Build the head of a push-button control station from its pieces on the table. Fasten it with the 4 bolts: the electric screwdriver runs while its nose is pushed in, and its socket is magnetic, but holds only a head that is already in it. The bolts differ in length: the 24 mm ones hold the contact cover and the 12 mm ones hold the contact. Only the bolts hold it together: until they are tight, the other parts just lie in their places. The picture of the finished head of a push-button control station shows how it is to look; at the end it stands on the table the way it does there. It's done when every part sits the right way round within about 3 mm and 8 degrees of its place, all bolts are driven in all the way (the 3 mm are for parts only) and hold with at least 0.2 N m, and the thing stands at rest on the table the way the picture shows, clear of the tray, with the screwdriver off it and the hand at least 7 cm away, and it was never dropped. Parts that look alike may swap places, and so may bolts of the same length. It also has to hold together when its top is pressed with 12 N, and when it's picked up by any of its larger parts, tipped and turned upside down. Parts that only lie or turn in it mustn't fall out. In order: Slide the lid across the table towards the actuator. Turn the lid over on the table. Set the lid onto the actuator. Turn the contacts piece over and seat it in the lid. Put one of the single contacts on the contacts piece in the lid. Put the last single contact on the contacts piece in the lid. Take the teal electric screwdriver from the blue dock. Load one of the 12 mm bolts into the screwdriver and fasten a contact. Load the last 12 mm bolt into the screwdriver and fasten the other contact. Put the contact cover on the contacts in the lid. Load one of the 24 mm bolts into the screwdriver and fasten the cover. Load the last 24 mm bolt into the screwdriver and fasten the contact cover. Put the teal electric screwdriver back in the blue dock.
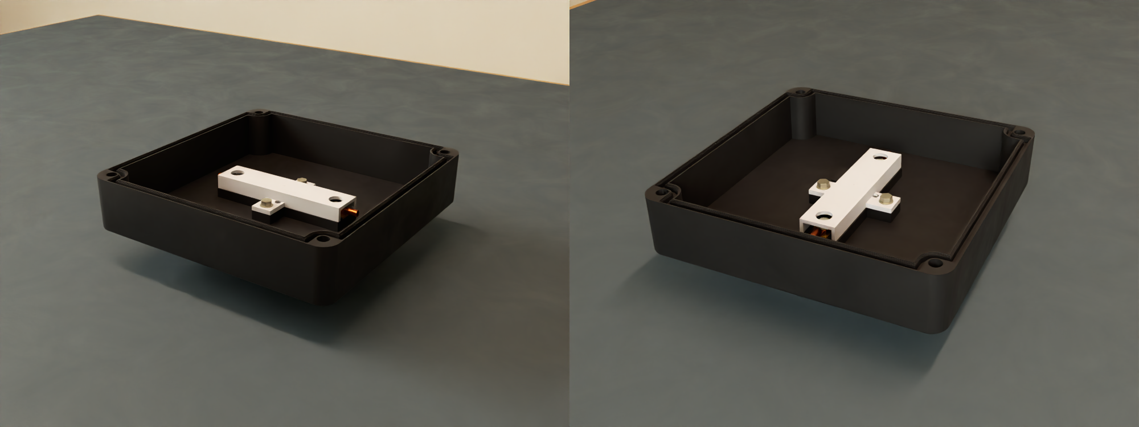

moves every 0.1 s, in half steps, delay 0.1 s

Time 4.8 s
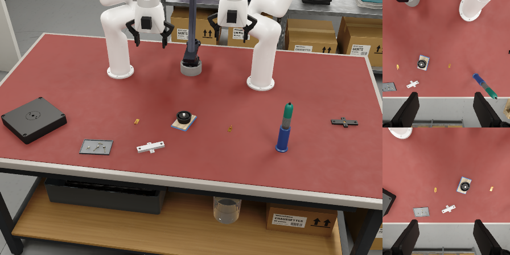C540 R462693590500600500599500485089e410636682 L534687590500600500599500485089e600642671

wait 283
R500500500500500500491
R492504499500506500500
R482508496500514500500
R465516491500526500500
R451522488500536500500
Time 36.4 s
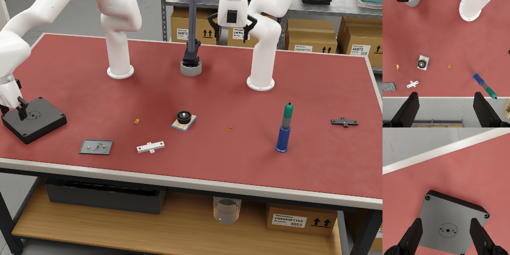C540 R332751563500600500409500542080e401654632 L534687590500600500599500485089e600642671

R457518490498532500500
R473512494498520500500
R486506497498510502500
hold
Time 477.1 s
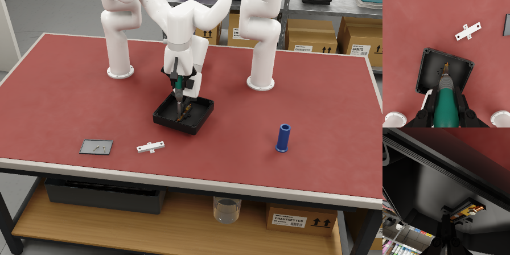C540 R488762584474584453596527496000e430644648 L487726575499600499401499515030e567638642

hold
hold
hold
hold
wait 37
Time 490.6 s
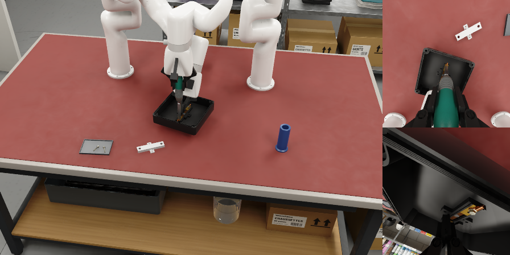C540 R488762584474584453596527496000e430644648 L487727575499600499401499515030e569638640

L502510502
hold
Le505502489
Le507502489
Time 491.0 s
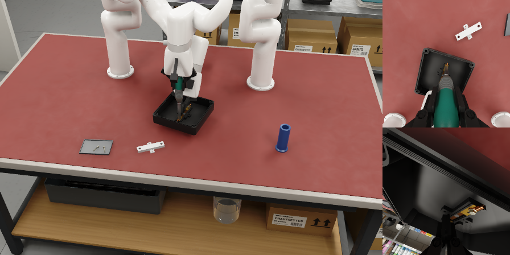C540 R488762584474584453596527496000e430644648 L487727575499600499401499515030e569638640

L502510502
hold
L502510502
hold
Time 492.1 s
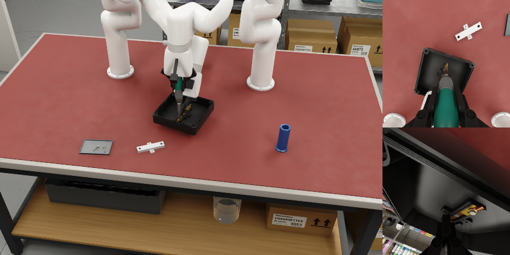C540 R488762584474584453596527496000e430644648 L487727575499600499401499515030e570638638

hold
hold
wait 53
L502508502
L502502502
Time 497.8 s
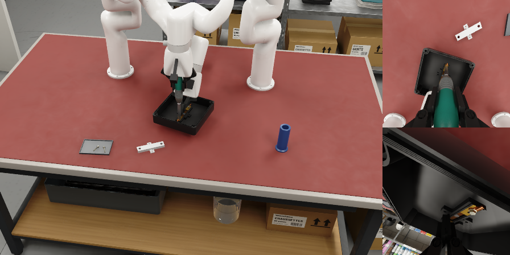C540 R488762584474584453596527496000e430644648 L487727575499600499401499515030e571638637

L502488504
L500472504
L498472504
L498480500
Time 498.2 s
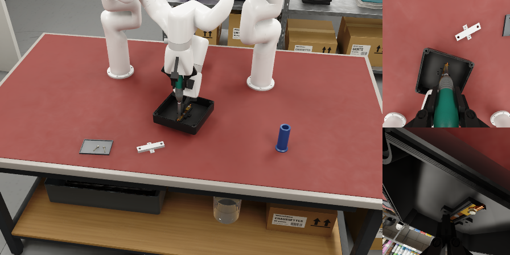C540 R488762584474584453596527496000e430644648 L487725576499600499401499515030e570638640

L502496500502500498500
hold
hold
hold
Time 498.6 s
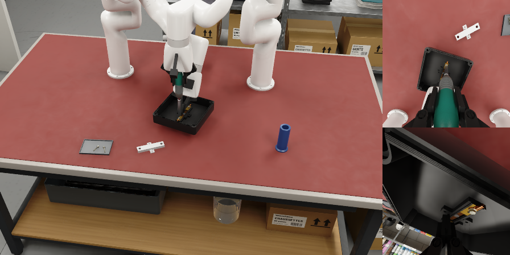C540 R488762584474584453596527496000e430644648 L487722576500600499401500515030e570638640

hold
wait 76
R502508500500500498514 L500498500
R502502502500500498508 L500494496
R502494504500500500512 L499486490
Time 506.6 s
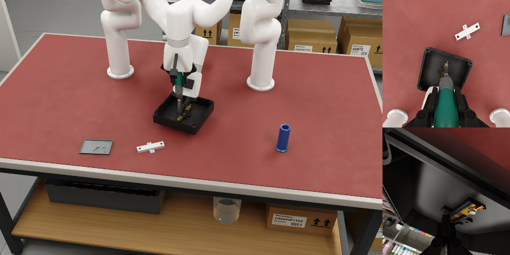C540 R488762584474584453596527496000e430644648 L487722576500600499401500515030e570638640

R505472508 L498476482
R511448513 L496468476
R512436517500500498500 L496464474
R508438523 L498468476
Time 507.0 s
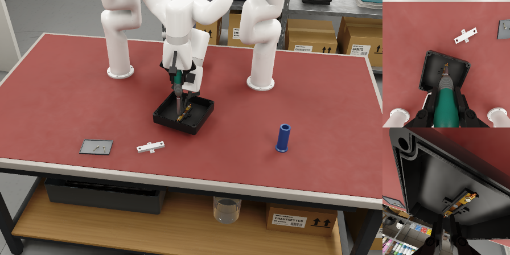C540 R490754586475584453596527496012e429642653 L486717572500600499401500515030e571639637

R510448517 L496474482
R507464511 L497482488
R502482504
hold
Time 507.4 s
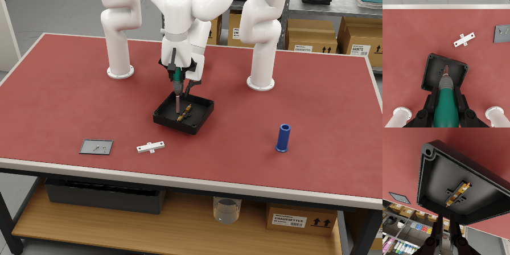C540 R491745590475584453596526496012e427639662 L486713568500600499401500515030e571640632

L500498500
hold
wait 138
R500500500500500500524
R496500496502502498500 L506498495
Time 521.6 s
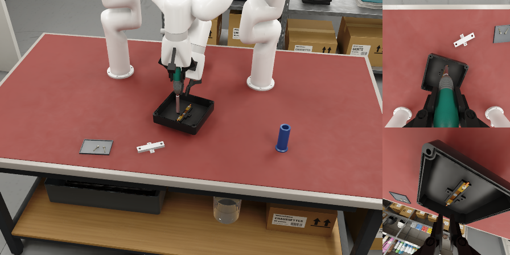C540 R491745590475585453596526496012e427639663 L486712568500600499401500515030e571640632

R491502491502508496500 L513496491
R482506476503518490500 L526492479
R477512464504526482500 L537488470
R465514449506536475500 L552484459
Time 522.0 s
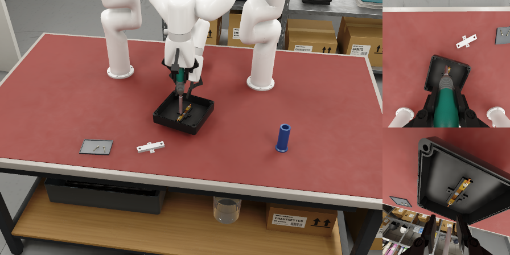C540 R489745586476587457597521488036e426639662 L490712565500600499401500515030e572639633

R461518443509542471500 L564480452
R452518432511548469500 L568480450
R447522427511554469500 L568482450
R449520426513556471500 L564484454
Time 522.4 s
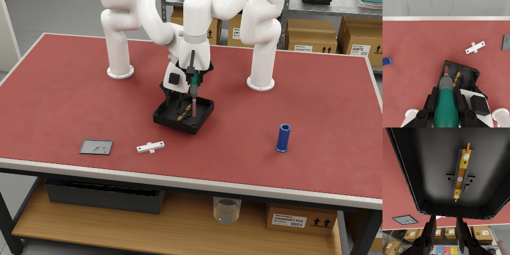C540 R480749574482594470590503457036e424640656 L503708555500600499401500515030e573638636

R451520430514554475500 L555488461
R449520430514554477500 L536490475
R449522430516556478500e472530436 L523494484
R452524434516552482500 L509496491
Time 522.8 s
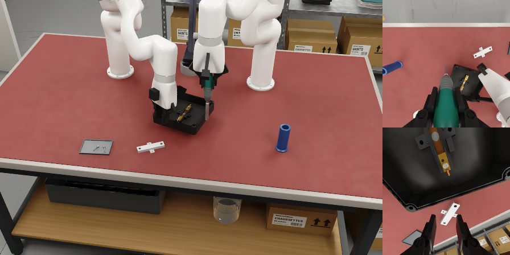C540 R469754558491599486564495424036e420644645 L513706548500600499401500515030e574638636

R463524445515546485500
R472524456513536489500
R475522466509526493500
R486518481506516495500
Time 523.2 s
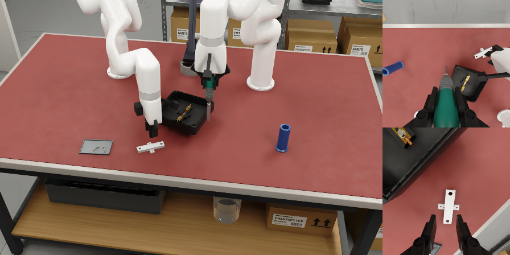C540 R461759547498600498537499407036e415651633 L514705547500600499401500515030e575639635

R495514490502508498500
R498506496
hold
hold
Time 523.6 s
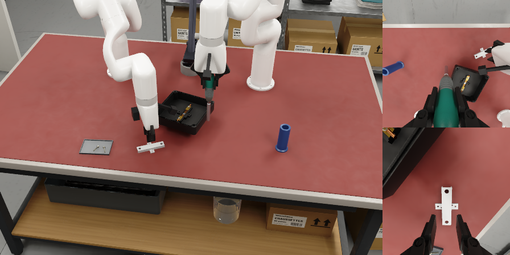C540 R459761545500600500532500405036e415654630 L514705547500600499401500515030e575639635

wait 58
R500504500
R502512500
R502524500
R502536500
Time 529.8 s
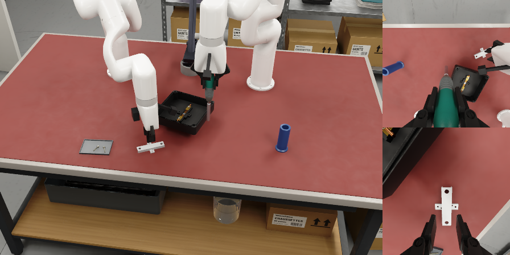C540 R460763545500600500532500405036e415654629 L514705547500600499401500515030e575639635

R502542498
R504538500500500498500
R502528500
R498516498
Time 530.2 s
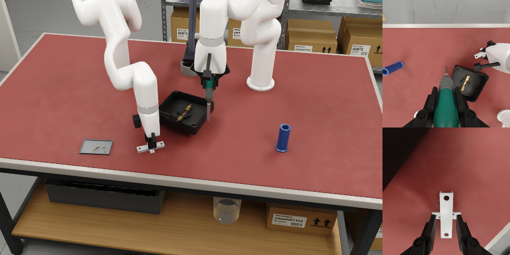C540 R460771545500600500532500405036e415658626 L514705547500600499401500515030e575639635

R500510500
hold
R500502500
R500500500500500500464
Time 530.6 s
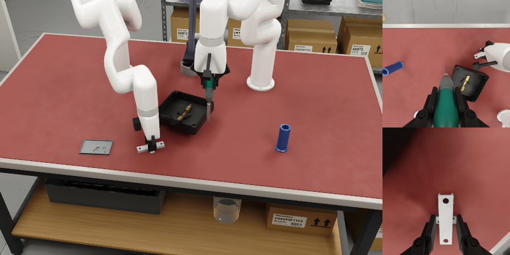C540 R460773545500600500532500405036e415659625 L514705547500600499401500515030e575639635

hold
R500500500
hold
hold
